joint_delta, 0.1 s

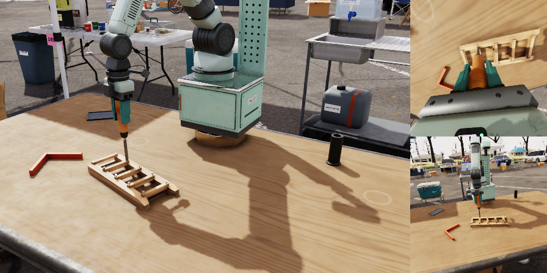R joints 13 31 -2 122 3 26 -3, 394 -133 183, 2 0 -100, 27 96 1, 34. Camera 1232 675 616, -78 -47 -40, -52 86 0

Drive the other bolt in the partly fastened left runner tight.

R494505496497497501505466
